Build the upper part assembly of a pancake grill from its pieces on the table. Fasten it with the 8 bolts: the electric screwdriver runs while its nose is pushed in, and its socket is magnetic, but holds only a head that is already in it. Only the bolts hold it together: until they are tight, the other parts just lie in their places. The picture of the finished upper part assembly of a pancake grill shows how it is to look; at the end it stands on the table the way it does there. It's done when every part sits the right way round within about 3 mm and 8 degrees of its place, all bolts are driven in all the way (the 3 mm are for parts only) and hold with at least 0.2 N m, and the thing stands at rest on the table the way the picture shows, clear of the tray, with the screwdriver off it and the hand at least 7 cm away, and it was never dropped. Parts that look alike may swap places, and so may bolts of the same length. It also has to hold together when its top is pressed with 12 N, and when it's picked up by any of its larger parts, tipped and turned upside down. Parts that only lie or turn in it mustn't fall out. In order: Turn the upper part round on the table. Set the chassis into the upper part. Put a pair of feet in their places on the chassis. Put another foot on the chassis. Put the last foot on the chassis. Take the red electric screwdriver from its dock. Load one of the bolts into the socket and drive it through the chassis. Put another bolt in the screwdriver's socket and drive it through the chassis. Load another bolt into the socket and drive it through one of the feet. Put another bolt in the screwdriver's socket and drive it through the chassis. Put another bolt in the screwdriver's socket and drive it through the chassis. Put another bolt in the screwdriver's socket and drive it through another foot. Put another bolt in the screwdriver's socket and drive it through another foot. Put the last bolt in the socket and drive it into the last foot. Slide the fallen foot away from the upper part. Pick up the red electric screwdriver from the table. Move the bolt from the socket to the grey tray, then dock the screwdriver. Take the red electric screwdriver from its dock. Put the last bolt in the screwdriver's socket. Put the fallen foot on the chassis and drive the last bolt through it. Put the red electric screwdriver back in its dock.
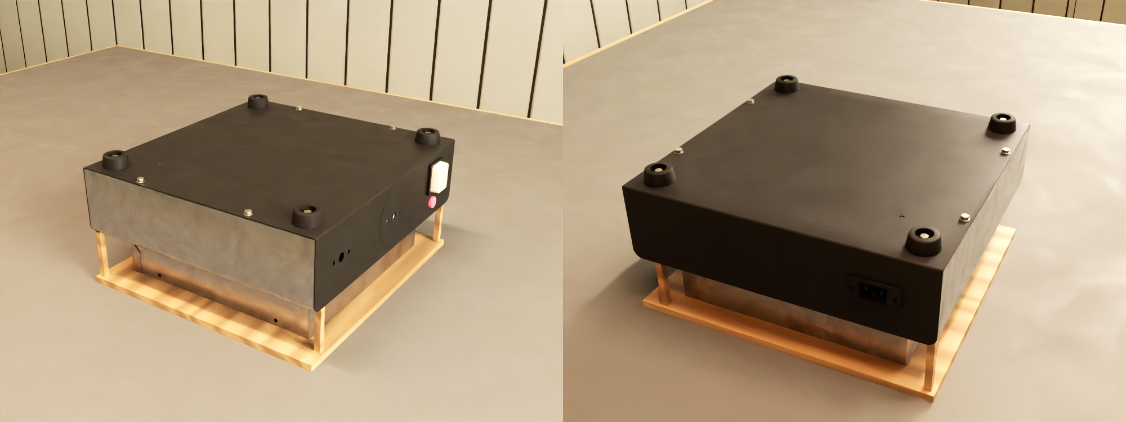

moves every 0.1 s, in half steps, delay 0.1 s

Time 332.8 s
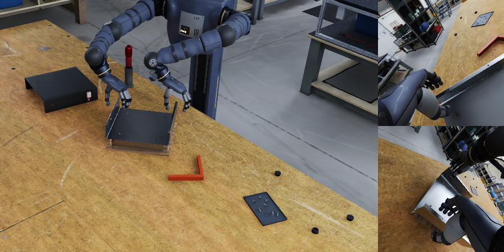C533 R440763680492598484599506490055t515512625i521582625m504582625r488582622l473584609e425718764 L503763680502600493401502510055t515488624i521419625m504418625r488417622l473415609e548690706

L499500502
Rt500504500i500495500m500495500r500495500l500496500 Lt500494500i500505500m500505500r500505500l500504500
hold
Rt500504500i500495500m500495500r500495500l500496500 Li500505500m500505500r500505500l500504500
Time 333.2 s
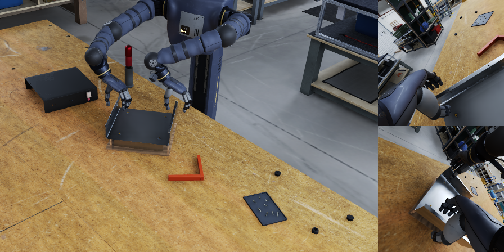C533 R440763680492598484599506490053t515513625i521581625m504581625r488582622l473583609e425718764 L503763680501600493400502510053t515487624i521419625m504419625r488418622l473417609e548690706

Rt500504500i500495500m500495500r500495500l500496500 Lt500496500i500505500m500505500r500505500l500504500
Rt500504500i500495500m500495500r500495500l500496500 Lt500496500m500505500r500505500l500504500
Rt500504500i500495500m500495500r500495500l500496500 Li500504500m500505500r500505500l500504500
Rt500505500i500495500m500495500r500495500l500496500 Lt500496500i500504500m500505500r500505500l500504500
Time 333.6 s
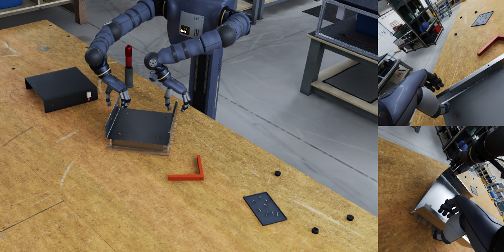C533 R440763680492598484599506490041t515518625i521574625m504574625r488575622l473577609e425718764 L503763680501600493400502510040t515481624i521426625m504426625r488425622l473422609e548690706

Rt500505500i500495500m500496500r500495500l500496500 Lt499496500i500504500m500505500r500505500l500504500
Rt500505500i500495500m500496500r500495500l500496500 Lt499496500i500504500m500505500r500505500l500504500
Rt500505500i500495500m500496500r500495500l500496500 Lt500496500i500504500m500505500r500505500l500505500
Rt500506499i500495500m500496500r500495500l500496500 Lt500496500i500504500m500505500r500505500l500505500
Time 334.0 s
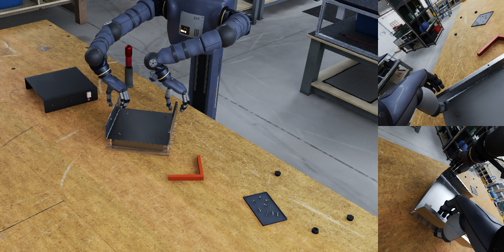C533 R440763680492598484599506490030t515524625i521568625m504568625r488568622l473573609e425718764 L503763680501600493401502510030t515476624i521431625m504432625r488431622l473427609e548690706

Rt500506499i500495500m500496500r500495500l500495500 Lt500495500i500504500m500505500r500505500l500505500
Rt500505500i500495500m500495500r500495500l500495500 Lt500495500i500504500m500505500r500505500l500505500
Ri500495500m500495500r500495500l500495500 Lt500495500i500504500m500505500r500505500l500505500
Rt499503500i500495500m500495500r500495500l500495500 Lt500495500i500504500m500505500r500505500l500506500
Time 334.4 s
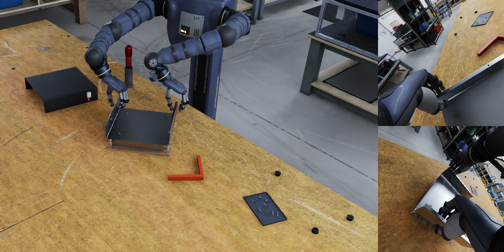C533 R440763680492598484599506490017t516530624i521562625m504563625r488562622l473567609e425718764 L503763680501600493400502510019t515471624i521436625m504438626r488438622l472433609e548690706

Rt499505500i500494500m500495500r500495500l500495500 Lt500495500i500504500m500506500r500505500l500506500
Ri500494500m500495500r500495500l500494500 Lt500495500i500504500m500506500r500505500l500506500
Rt500505500i500494500m500495500r500495500l500494500 Lt500495500i500504500m500506500r500505500l500506500
Rt500505500i500499499m500495500r500495500l500494500 Lt500495500i500504500r500505500l500506500
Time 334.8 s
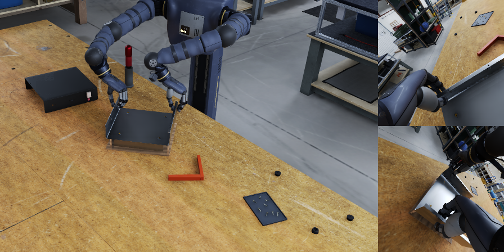C533 R440763680492598484599506490007t515535624i521556626m504557625r488556622l472561609e425718764 L503763680501600493400502510007t515465625i521441625m504445626r488444622l472441609e548690706

Rt500505500i500500499m500495500l500494500 Lt500495500i500504500m500501499r500504500
Rt500503499i500495499m500500499r500494500l500493500 Lt500500499i500504500m500500499r500501500
R500500500t502517493i499486496m500498498r500497498 Lt500500499i500505500
Rt504529485i498479491m500495496r501494497 Lt500494499i500501500m500502499r500502499l500503500
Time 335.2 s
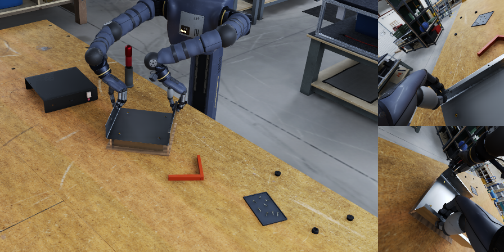C533 R440763680492598484599506490001t515538625i521556626m504552625r487552623l472553610e425718764 L503763680502600493401502510002t515463625i521445625m504446626r487447622l472447610e548690706

Rt505536480i498477489m500492496r501493497 Lt502480493i500507496m500506497r500504498
Ri497480490m500494497r501495498l502498499 Lt504467485i499513493m500510495r501505498
Ri497482491r501494497l503497499 Lt505462480i499518491m501512494r501507497l502503499
Rr502493497 Lt504465481
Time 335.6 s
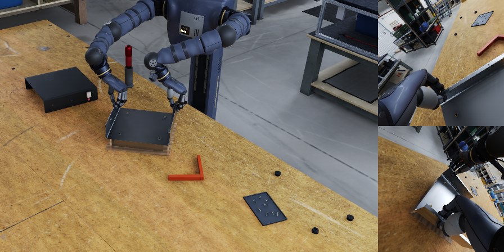C533 R440763680492598483599507491000t514540624i521550625m503550623r487551622l470552610e424718765 L503763680502600493401502510000t515460624i521447625m504447625r487447622l471449610e548690706

hold
Ri497483492
Rl504496499
hold
Ri498482491
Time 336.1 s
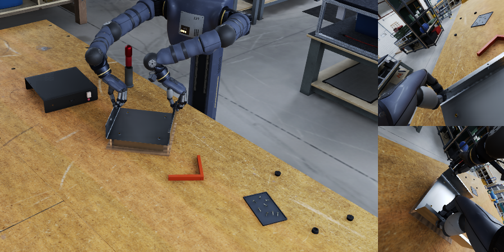C533 R440763680492598483599507492000t514540624i521551625m503550623r488550622l470551610e424718765 L503763680503600493401503511000t515459624i517448624m505447625r487447622l471450609e547690706

Rt507534481l505497498
hold
Rl506497498
hold
Li502518491
Rt507534482l507496499
Ri498482492r501493496 Li501517492
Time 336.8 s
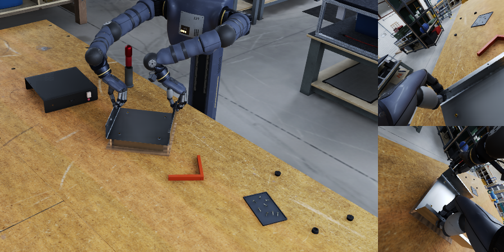C533 R440763680492598483599507491000t514540624i521550625m503550623r488550622l470552610e424718765 L503763680503600493401504511000t515459624i520448624m505447625r487447622l472450609e547690706

Lt503466482i498516492l501501499
hold
Ri497482491r500494497l507497498 Li496514493
Ri497481491 Li493512494
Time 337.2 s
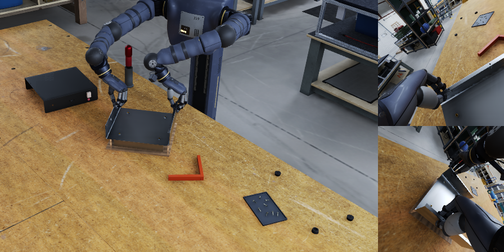C533 R441763680492598483599507491000t515540624i522551626m503550623r488550622l471551610e424718764 L503764680503600493401504510000t517459624i527449624m506448625r487448622l473451608e548690706

Rm501495498 L498496499i493513494r501507497
Li496516492
Ri498481491r502493497 Lr502508496l501500500
Li500517492l502500500
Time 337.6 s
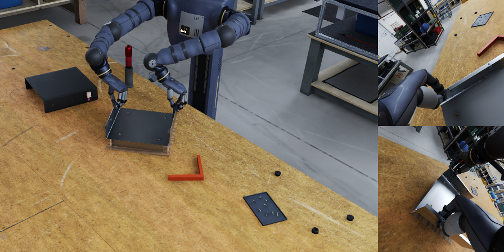C533 R440763680492598483599507491000t514540624i521551626m504550623r487550622l471551610e424718764 L503764680503600493401503510000t516458624i517447624m505447625r487447622l472451608e547690706

Li503518491
hold
Li501517492r501507497l501500500
Ri497482491
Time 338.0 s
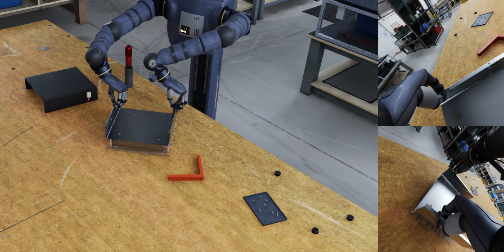C533 R440763680492598483599507491000t514540624i522550625m504550623r488550622l472551610e424718764 L503764680503600493401503510000t516459624i520448624m506447625r488447622l473451608e548690706

R499500502502502499500l507496498
Li497515493
Rr501493496
Re498492499 Lt502467483l501501500
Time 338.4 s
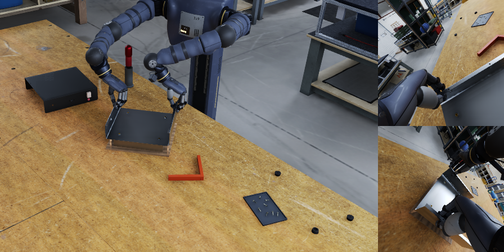C533 R440763680491598483599507491000t514540624i522550625m504550623r488550622l472551610e424718764 L503764680503600493401503510000t516459624i525448625m506447625r488447622l473451609e548690706

Re496484499 Li494514493l500499500
Ri497483492l506499498e496480499 Ll499500500
Re498478499 Li494515493r501508496l500501500
Rl506499498 Li497516492l501501500
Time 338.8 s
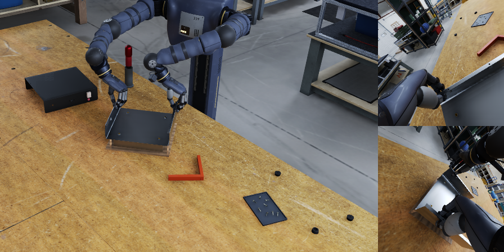C533 R440763680491598483599507491000t514540624i522550625m504550623r487550622l472551609e423715765 L503764680503600493401503510000t516459624i522447625m506447625r488447622l472450609e547690706

Rl505501499 Li499517492l503501500
Rl503501499 Li503517492
Rl502502499
Rl501502500 Li496515493l501501499
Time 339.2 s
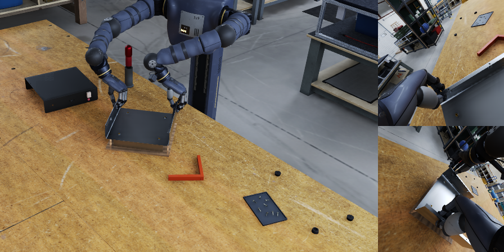C533 R440764680491598484599507491000t514540624i523550625m504550623r487550622l475553608e423714765 L503764680503600493401503510000t516459624i522448625m506447625r488447622l473451609e547690706

Rt507534482m501494497l500502500 Li499517492m499512494
Rl497504501 Ll502501499
Lm500511494l503500500
Lt502467483i497515492m502510495
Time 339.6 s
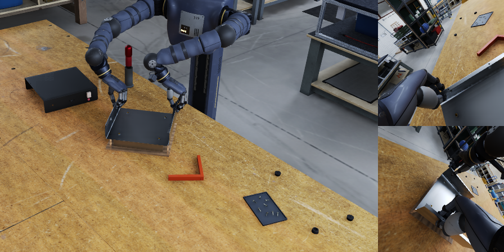C533 R440764680491598484599507491000t515540624i523550625m504550623r487550622l474556608e423714764 L503764680503600493401503510000t516459624i524448625m502447625r487447622l473452608e547690706

R501498502501502498500 L500494500
R502498507501506498500e485496510 L501494496499504504500
R507498512499510498500r502493496 L503492488499510504500t502468483i497516492m501511494
R514498518499518498500 L507490481501516502500
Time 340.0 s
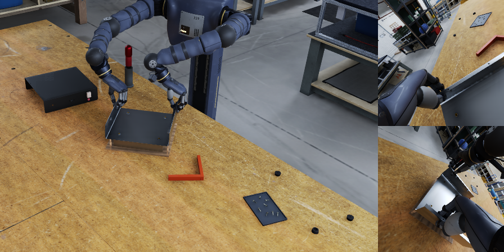C533 R441764680491598484599507488000t514540624i523550625m504550623r487550622l473557608e422713765 L503764679502600493401503513000t515458624i522447624m504447626r487447622l473451609e548690706

R518500524501524498500 L509490474501522502500
R523500531501528498500t508534482 L510492470499528504500i493515493r501507497
R528500535501530498500r501494497 L510494465499530504500m500511494l502500499
R534500534501532498500 L508492463499532504500i491516492
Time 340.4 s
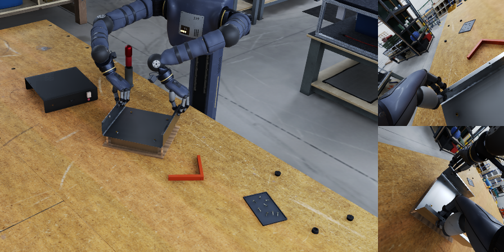C533 R444764685488598486595508470000t514540624i523549625m504550623r488550621l473557608e414714772 L505763673501600493405503530000t516459624i529448624m505448625r488448621l474451609e551689705

R535500532501534498500e466486534 L505490460499534504500t502467483l503500499
R539498531499534498500t508534481m500494496 L503492459499534502500i492517491l503499500e521488498
R540498530499532498500e479484523 L500492461499532502500i494518491
R541498526499532498500m501493496 L500490461501530504500t503468484r501508496l503499499
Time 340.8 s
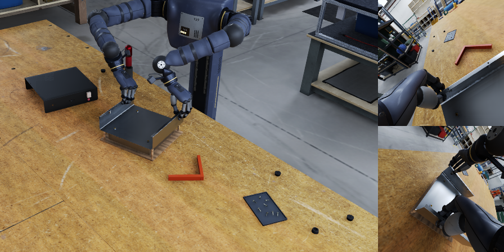C533 R450764690484598489585508448000t515540624i523549625m504550623r488550621l473557608e407710779 L506763663500600493415504552000t515458624i521447625m505447625r487447622l474449609e555688704

R539496523501532498500 L497492464501532504500t503469484i499518492e521496498
R544496520501532498500r501493496 L497488460499532504500
R545496519499532498500 L494494463501532502500l502499500
R543494518499532498500 L489496464501530502500
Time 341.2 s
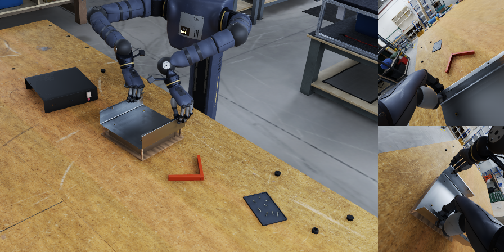C533 R457764694482598493570508429000t515540623i523550625m505550623r488550621l473557608e405707780 L506763655498600494430503571000t515458624i521447625m505447625r487447622l475448608e559687704

R544494514499532498500r501494497 L485494463501530502500l501499500
R543494510498534499500t508533482i497482491 L483492464501532502500
R543494508496534499500 L482492466501532502500l500500499e505502497
R546494506496532499500i497483492 L482494468501530502500t504469484
